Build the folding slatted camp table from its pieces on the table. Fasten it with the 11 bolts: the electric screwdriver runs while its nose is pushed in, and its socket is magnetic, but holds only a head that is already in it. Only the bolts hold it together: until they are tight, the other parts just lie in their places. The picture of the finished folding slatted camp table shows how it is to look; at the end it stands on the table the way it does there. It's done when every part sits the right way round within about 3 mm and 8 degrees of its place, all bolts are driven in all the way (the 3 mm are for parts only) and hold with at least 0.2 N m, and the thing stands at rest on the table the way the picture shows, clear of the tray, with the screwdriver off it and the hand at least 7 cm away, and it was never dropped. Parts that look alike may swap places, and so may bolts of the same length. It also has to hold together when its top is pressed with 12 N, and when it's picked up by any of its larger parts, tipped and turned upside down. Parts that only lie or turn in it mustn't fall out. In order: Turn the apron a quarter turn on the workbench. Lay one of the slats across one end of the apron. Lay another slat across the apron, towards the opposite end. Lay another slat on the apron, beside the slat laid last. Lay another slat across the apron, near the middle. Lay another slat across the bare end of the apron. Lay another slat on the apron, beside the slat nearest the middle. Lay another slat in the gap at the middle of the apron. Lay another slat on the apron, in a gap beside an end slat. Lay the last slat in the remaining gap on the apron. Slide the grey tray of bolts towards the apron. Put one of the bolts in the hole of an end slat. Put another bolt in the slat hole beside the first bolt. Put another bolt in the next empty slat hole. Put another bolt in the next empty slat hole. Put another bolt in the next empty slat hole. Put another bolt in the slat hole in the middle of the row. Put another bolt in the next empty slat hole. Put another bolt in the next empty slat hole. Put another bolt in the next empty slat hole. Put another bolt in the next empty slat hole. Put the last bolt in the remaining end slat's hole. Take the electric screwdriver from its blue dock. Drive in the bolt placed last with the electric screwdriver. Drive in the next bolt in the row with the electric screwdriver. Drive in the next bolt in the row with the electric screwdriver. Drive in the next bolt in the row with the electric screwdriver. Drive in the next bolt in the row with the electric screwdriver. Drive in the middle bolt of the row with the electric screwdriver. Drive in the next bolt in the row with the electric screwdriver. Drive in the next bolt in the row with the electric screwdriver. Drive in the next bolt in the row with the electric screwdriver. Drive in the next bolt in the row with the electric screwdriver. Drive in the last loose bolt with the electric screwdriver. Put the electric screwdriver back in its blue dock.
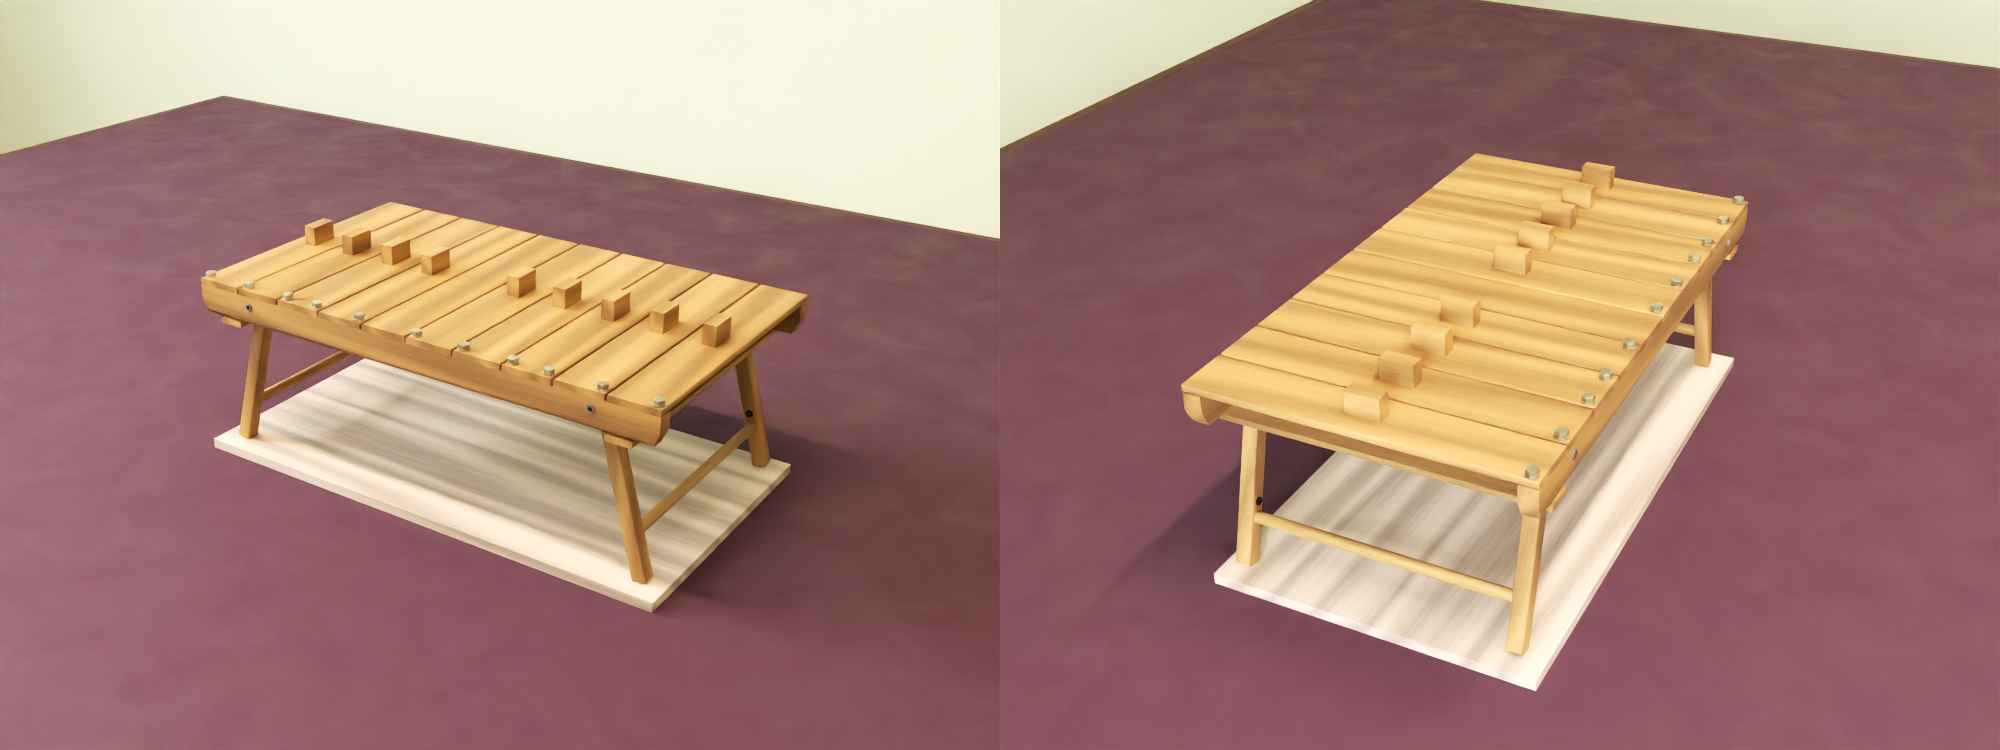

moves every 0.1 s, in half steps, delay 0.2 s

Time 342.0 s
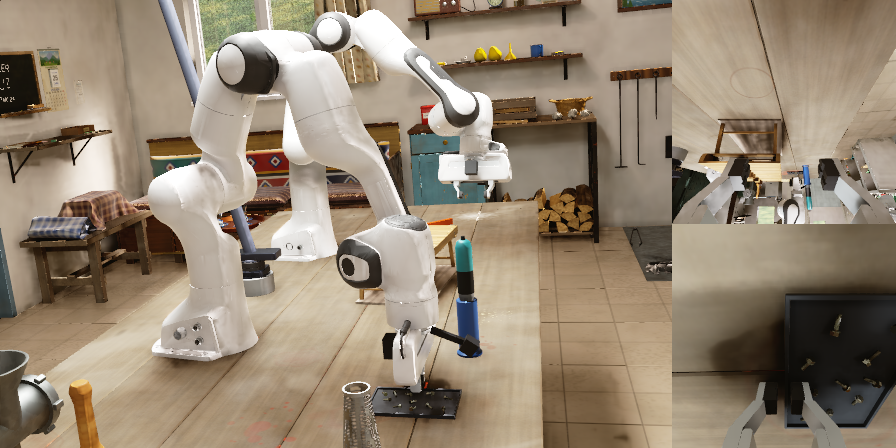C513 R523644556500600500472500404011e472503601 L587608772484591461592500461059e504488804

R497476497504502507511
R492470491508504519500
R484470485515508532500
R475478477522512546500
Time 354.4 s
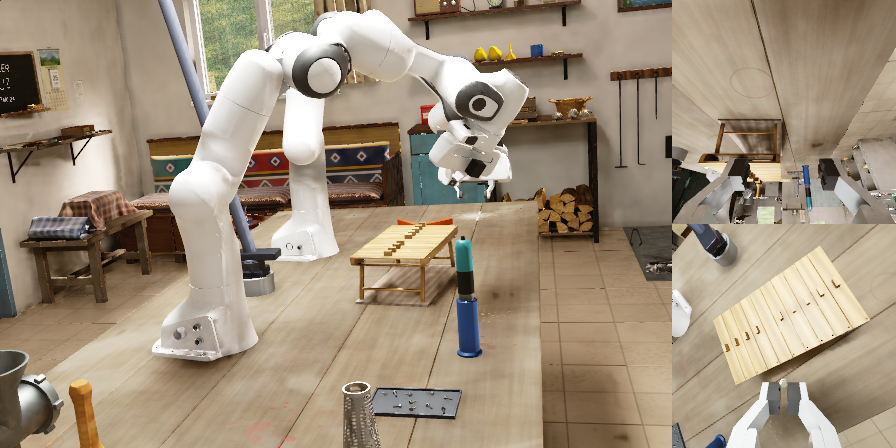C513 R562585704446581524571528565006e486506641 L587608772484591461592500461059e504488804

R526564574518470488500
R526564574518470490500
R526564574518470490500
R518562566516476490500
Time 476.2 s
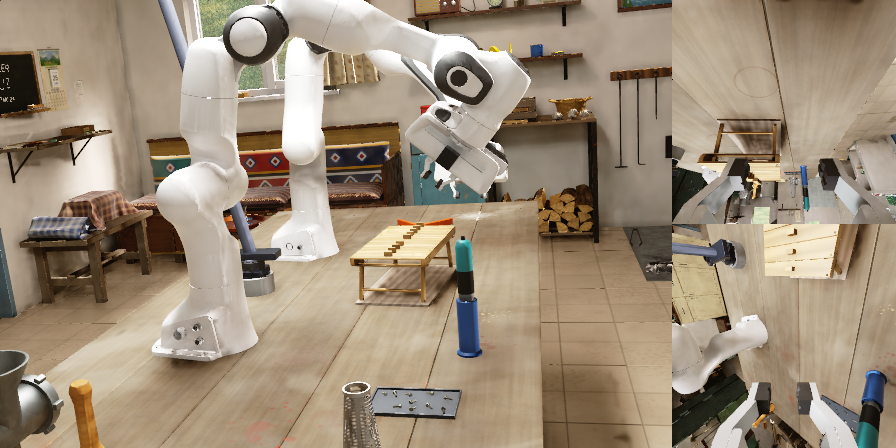C513 R543571637441577525571564471022e463490628 L585608773485591461593500464060e501487804

R473502403474532514500
R472506406474530514500
R472512406474532514500
R472520408474532514500
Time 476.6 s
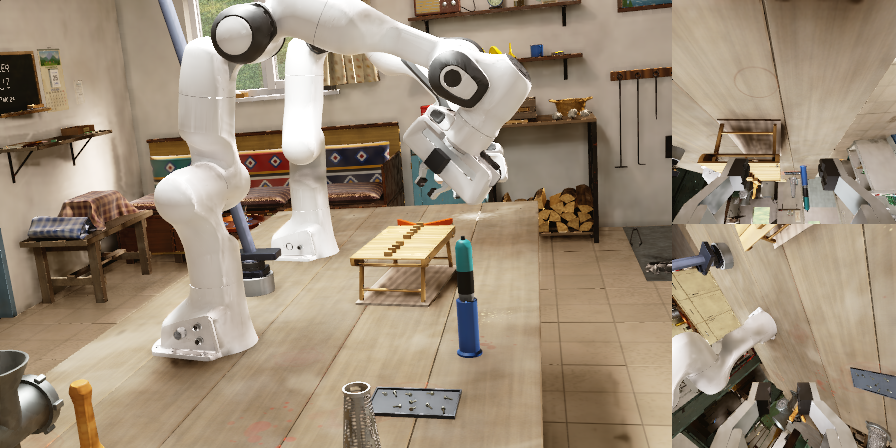C513 R537571617439575526554562443022e461489625 L585608773485591461593500464060e501487804

R474528409474530514500
R475538411474530514500
R475546413476528511500
R476554415476528511500
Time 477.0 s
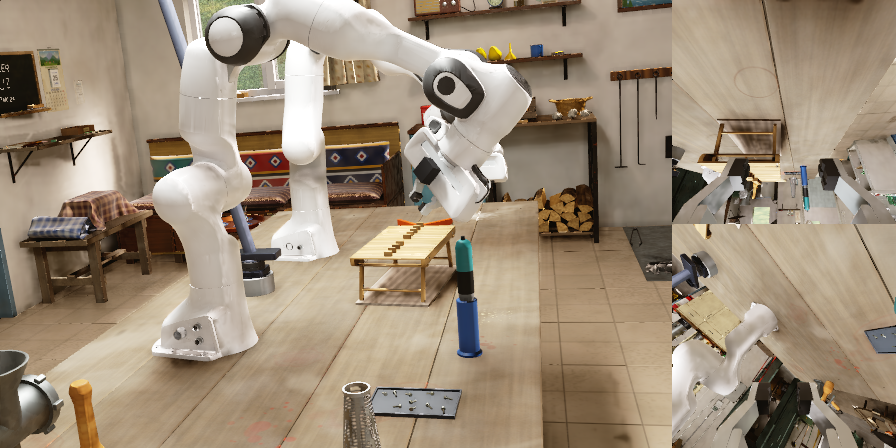C513 R532575597438574526532554422022e462490620 L585608773485591461593500464060e501487804

R477560423478526511500
R480568425478524511500
R482572428480522510500
R483576432482522510500
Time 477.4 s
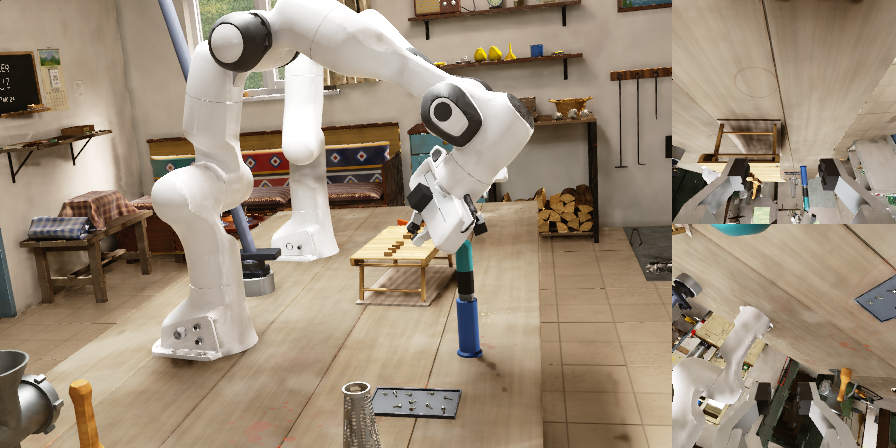C513 R527586579437573527509541409022e466494614 L585608773485591461593500464060e501487804

R482580434481522508500
R482582436481520508500
R483582438481518508500
R483582438481520508500
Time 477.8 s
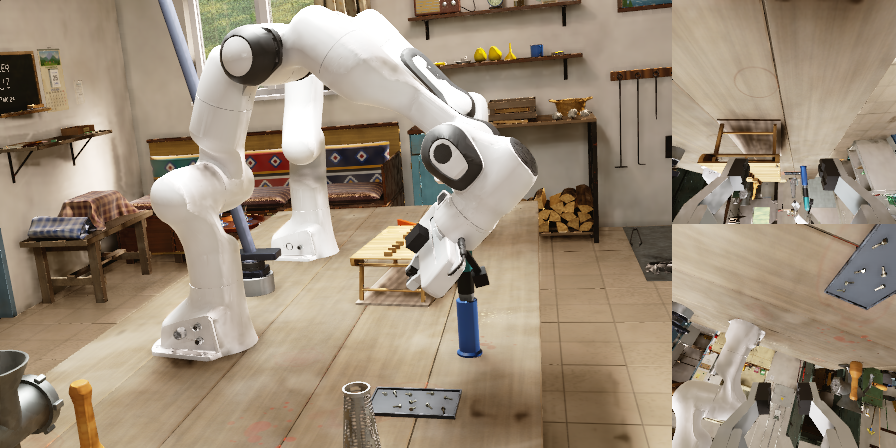C513 R523599566436572527492529405022e473501607 L585608773485591461593500464060e501487804

R483582438481520508500
R483584438481520508500
R483580442483518508500
R482572447485516507500
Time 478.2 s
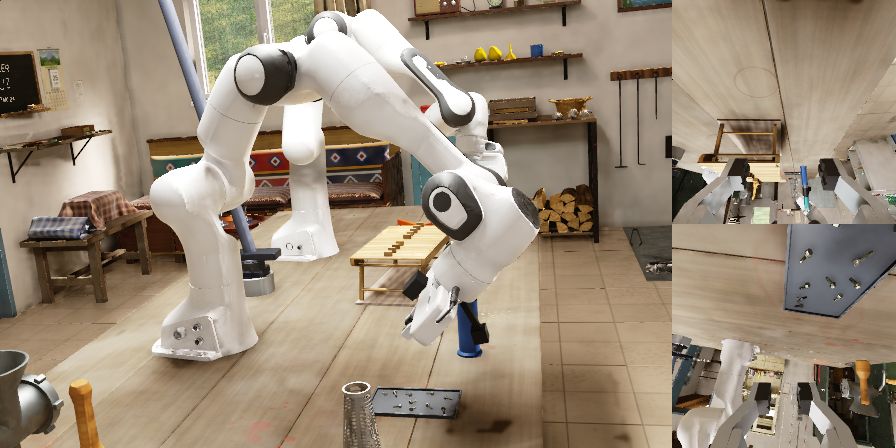C513 R520617553436571527476515404022e480510599 L585608773485591461593500464060e501487804

R488558462489512504500
R494542481492506502500
R501524494
hold
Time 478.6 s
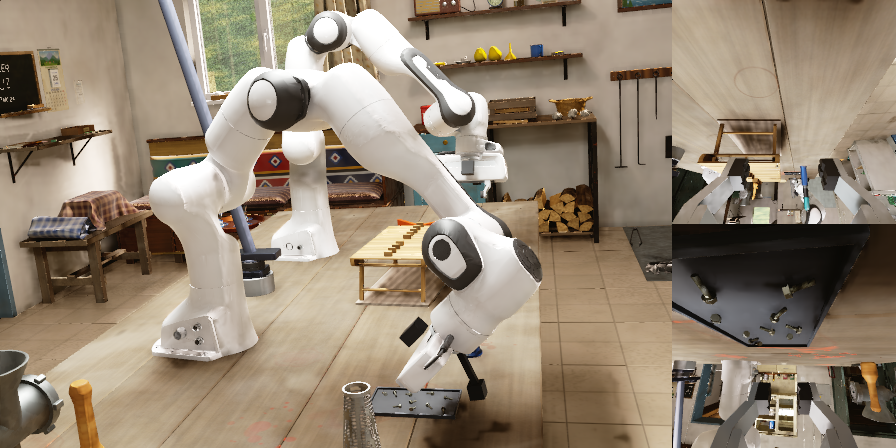C513 R516634540435570528462502408022e485522593 L585608773485591461593500464060e501487804

R500502500500500500500
hold
hold
hold
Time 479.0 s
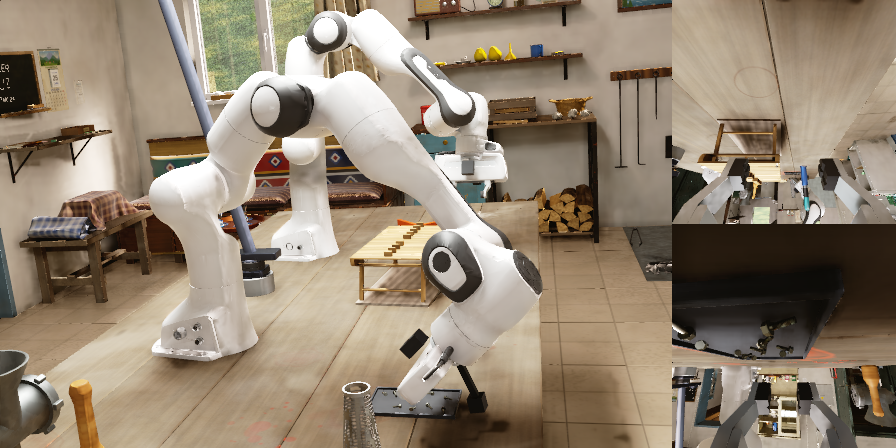C513 R516637539435571527461500408022e485524592 L585608773485591461593500464060e501487804

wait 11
R500500500500500500489
R496502501
R493504504
R485512507
R481520508500502500500
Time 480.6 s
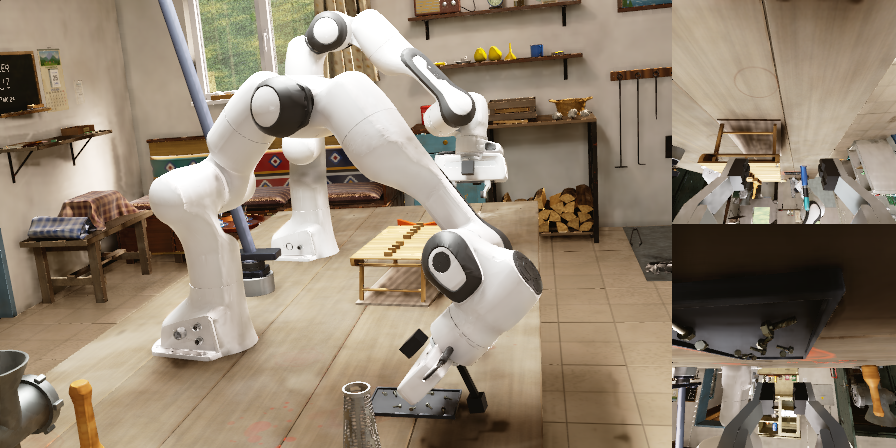C513 R516637539435571527461500408016e485524592 L585608773485591461593500464060e501487804

R485524507
R493520504
R498514502
R500508500
